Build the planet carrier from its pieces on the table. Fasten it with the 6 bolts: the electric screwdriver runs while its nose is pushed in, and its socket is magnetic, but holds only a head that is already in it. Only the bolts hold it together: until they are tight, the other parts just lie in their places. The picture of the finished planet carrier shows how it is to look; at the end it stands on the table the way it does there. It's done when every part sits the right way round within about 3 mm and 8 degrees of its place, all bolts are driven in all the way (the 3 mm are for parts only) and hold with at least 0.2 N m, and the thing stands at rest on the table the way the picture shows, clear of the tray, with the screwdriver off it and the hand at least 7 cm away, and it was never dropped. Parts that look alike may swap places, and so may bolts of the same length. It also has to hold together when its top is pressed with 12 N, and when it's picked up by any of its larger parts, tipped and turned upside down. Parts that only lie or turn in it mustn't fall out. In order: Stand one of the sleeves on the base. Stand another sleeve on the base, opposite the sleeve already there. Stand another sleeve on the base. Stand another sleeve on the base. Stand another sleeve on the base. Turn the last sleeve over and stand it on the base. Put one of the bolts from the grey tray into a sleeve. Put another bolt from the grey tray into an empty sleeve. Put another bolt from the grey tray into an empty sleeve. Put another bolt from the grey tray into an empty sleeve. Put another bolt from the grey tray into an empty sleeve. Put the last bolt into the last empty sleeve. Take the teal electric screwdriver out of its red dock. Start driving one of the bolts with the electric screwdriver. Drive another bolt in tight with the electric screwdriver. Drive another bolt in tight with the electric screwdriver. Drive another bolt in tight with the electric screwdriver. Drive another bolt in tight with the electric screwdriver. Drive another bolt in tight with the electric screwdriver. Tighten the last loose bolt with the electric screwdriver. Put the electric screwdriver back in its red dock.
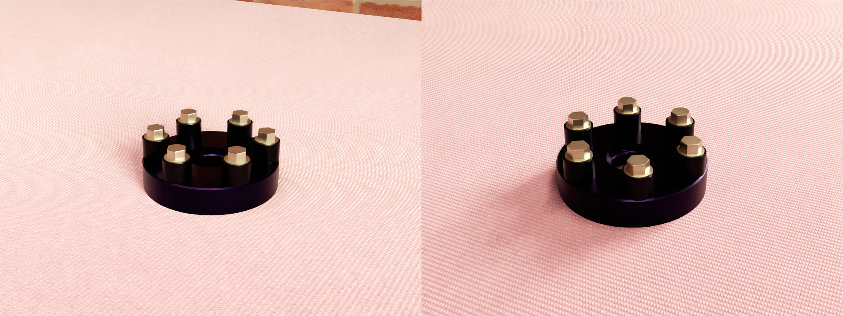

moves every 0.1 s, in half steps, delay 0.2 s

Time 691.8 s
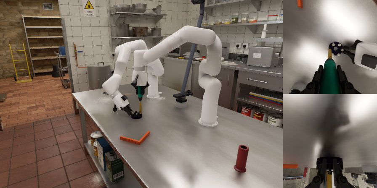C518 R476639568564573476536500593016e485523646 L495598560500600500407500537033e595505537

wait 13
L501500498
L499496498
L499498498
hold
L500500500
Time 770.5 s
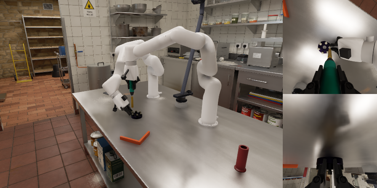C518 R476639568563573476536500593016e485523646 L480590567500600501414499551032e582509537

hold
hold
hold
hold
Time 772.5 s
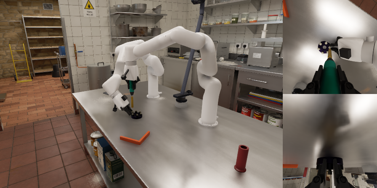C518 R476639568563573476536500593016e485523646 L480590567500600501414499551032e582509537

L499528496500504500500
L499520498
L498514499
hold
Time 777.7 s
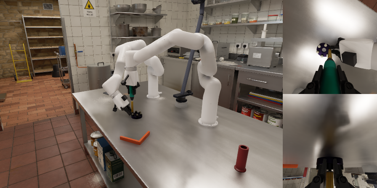C518 R476639567563573476536500593016e485523646 L480599566499600501415499553032e580510537

hold
L502510501
hold
hold
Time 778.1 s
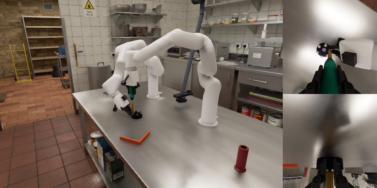C518 R476639567564573476536500593016e485523646 L480599566499600501415499553032e580510537

L502510499
hold
hold
L502510499
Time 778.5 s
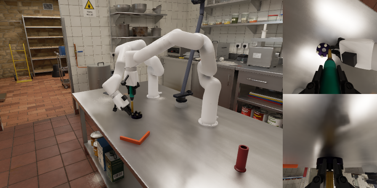C518 R476639567563573476536500593016e485523646 L480600566500600501415499553032e580510537

hold
L504512499
hold
L502512499
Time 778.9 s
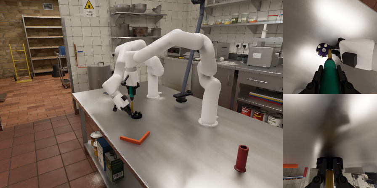C518 R476639567563573475536500593016e485523646 L480600566500600501415499553032e580510537

hold
L502512499
hold
L504510501
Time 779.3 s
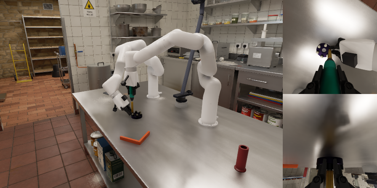C518 R476639567563573476536500593016e485523646 L480600566500600501415499553032e580510537

hold
L504510499
hold
hold
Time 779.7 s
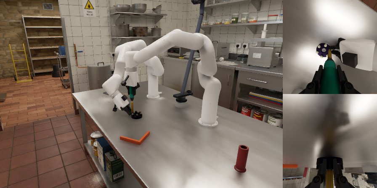C518 R476639568564573476536500593016e485523646 L480600566499600501415499553032e580510537

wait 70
L502508499
L500498500
L496482499
L496456499
L499422496
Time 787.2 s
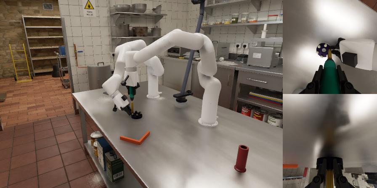C518 R476639568563573476536500593016e485523646 L480600566499600501415499553032e580510537

L514404481
L534412462
L547424443
L555438435
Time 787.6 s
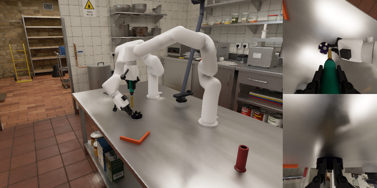C518 R476639568564573476536500593016e485523646 L481587565500600501415499553032e584509537

L564454425
L567462422
L567474424
L567482422
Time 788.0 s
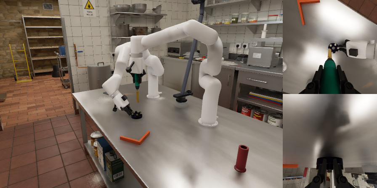C518 R476639568564573476536500593016e485523646 L494573550499600501415499553032e603504537

L569488418
L570492415
L571496417
L574498416
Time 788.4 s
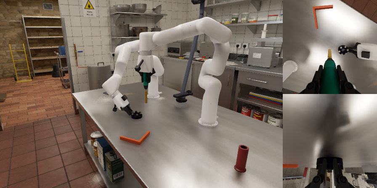C518 R476639568564573476536500593016e485523646 L507570536500600501415499553032e614504538

L571498419
L571498417
L571496419
L571498419
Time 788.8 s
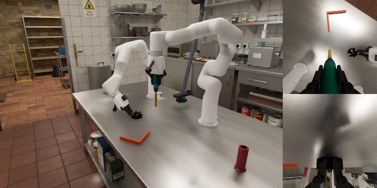C518 R476639568563573476536500593016e485523646 L524570516500600501415499553032e629507540

L571500419
L569500418
L567500418
L568500414
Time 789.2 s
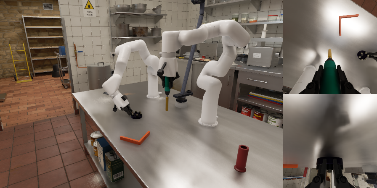C518 R476639568564573476536500593016e485523646 L537570502500600501415499553032e636509542

L569500418e518508501
L569500423
L572498421
L567496422
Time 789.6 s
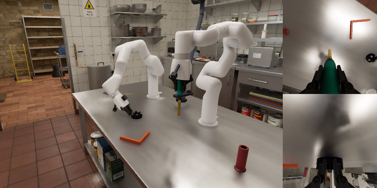C518 R476639568564573476536500593016e485523646 L552570485500600501415499553032e640511544

L571496417
L571498417
L569498418
L569494416
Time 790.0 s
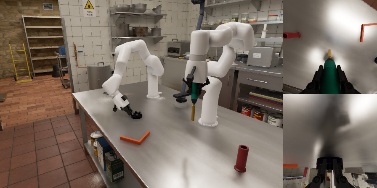C518 R476639568563573476536500593016e485523646 L567570468500600501415499553032e641511544

L571496417
L570498421498500501500e485492479
L567500422
L568502420
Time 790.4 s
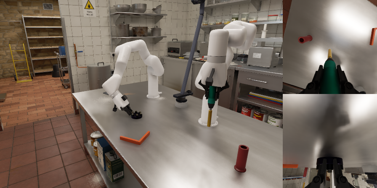C518 R476639568563573476536500593016e485523646 L582570451500600501415499553032e637509541

L564502421
L565502424
L556502433
L546504445
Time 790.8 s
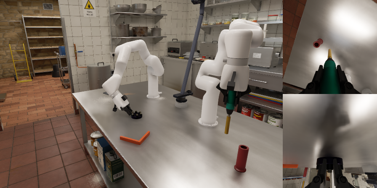C518 R476639568563573476536500593016e485523646 L596571435499600501415499553032e631507535

L532506462
L522510475
L510516488
L501520496
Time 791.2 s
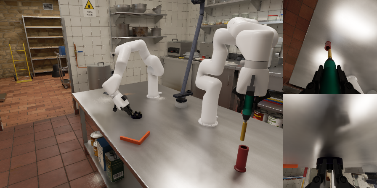C518 R476639568563573476536500593016e485523646 L607572423499600501415499553032e622505528

hold
hold
L500498500
hold
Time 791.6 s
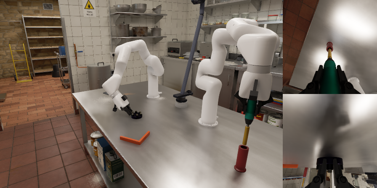C518 R476639568563573476536500593016e485523646 L608575422500600500415499553032e620505527

hold
hold
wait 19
L499504502
L499510502
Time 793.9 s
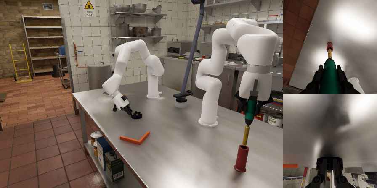C518 R476639568563573476536500593016e485523646 L608575422500600500415500553032e620505527

L499516502
L500518500
L502526501
L502534501
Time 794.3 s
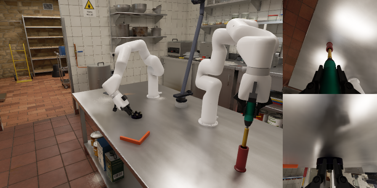C518 R476639568563573476536500593016e485523646 L608578422500600500415499553032e620505527

L501546498
L499554496
L499556498
L500554500
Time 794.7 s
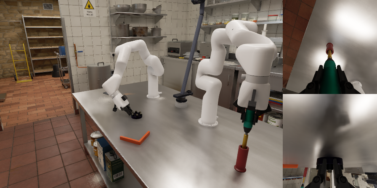C518 R476639568563573476536500593016e485523646 L608586422500600501415499553032e619505526

L500552500
L502552501
L500542500
L500534500
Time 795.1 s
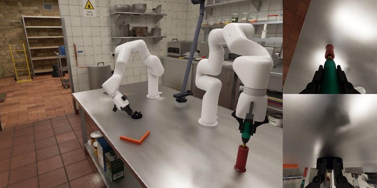C518 R476639568563573476536500593016e485523646 L608598422500600501415499553032e613505524

L500522500
L502518501
hold
L500502500
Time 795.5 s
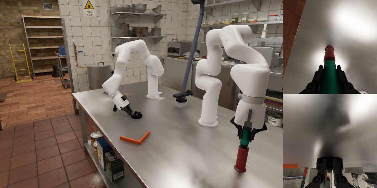C518 R476639568563573476536500593016e485523646 L608605422500600501415499553032e609505521

L500498500498500499500
hold
hold
hold
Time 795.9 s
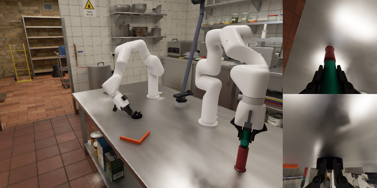C518 R476639568563573476536500593016e485523646 L608606422500600500415500553032e608505521

hold
R500500500500500500514 L501500498500500500524
R500500500500500500510
hold
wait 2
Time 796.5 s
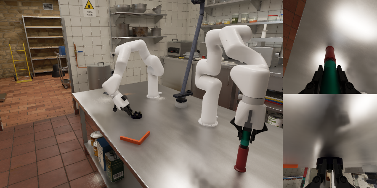C518 R476639568563573475536500593018e485523646 L608605422500600500415500553038e608505521

hold
hold
R495492503
R488480507500500500534
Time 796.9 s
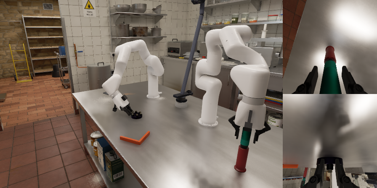C518 R476639568563573476536500593026e485523646 L608606422500600500415500553056e608505521

R472464510 L499492502
R462452514 L499478502
R455440518 L500456500
R452436521 L500438500
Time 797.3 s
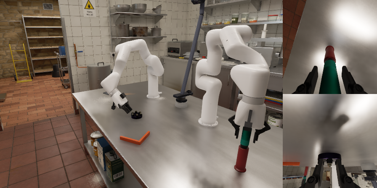C518 R473634569563573475536500593036e486521647 L608605422500600500415500553056e609505521

R454438522 L499426502
R452438519 L497422503e542502519
R456440516 L498426501
R462450514 L502438501
